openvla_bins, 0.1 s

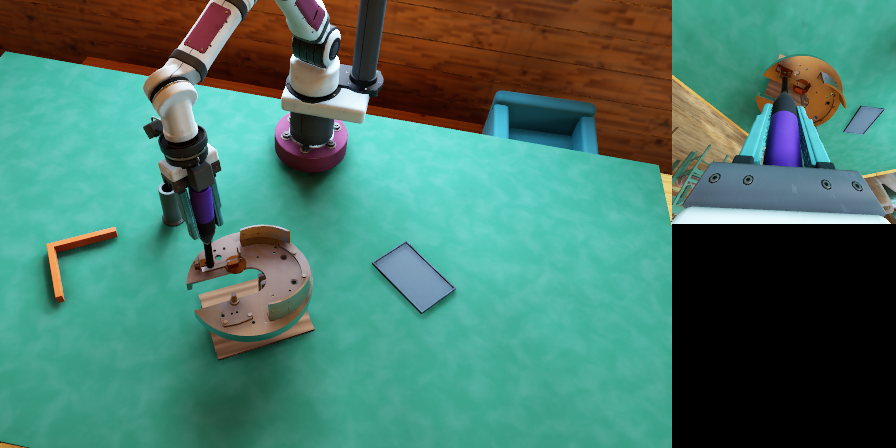R -212 1 1022, 6 75 66, 76 -47 46, 35. Camera 1042, 7 -63 -77

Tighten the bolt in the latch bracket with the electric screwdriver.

128 128 128 128 128 128 0
